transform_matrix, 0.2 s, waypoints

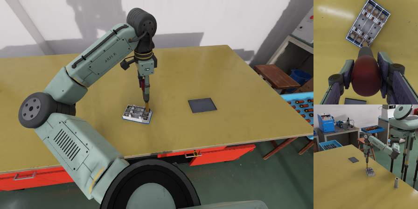R 645 -4 207, 2 2 -100, 97 23 2, 36. Base. Camera 231 -8 583, 63 -7 -77, -11 -99 0
matrix: -0.230 0.973 0.016 0.645 0.973 0.230 0.023 -0.004 0.018 0.021 -1.000 0.207; gripper: 0.036
base: 0.000 0.000 0.000

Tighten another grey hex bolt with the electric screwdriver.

matrix: -0.237 0.971 0.014 0.642 0.971 0.237 0.016 -0.005 0.013 0.017 -1.000 0.226; gripper: 0.000
